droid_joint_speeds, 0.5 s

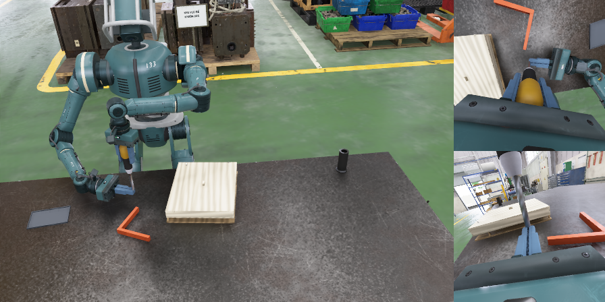R joints 18 31 -40 84 -50 44 -100, 466 -40 65, 28 96 -5, 96 -28 0, 2. L joints 88 8 -81 80 -94 97 48, 471 -29 220, 1 -1 -100, -42 -91 1, 36. Torso joints 381. Base. Camera 1708 289 1035, -84 4 -55, 7 100 -4

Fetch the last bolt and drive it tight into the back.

[0.00, 0.00, 0.00, 0.00, 0.00, 0.00, 0.00, 1.00, 0.00, -0.01, 0.00, -0.01, 0.00, 0.00, 0.00, 1.00, 0.000, 0.000, 0.000, 0.000]
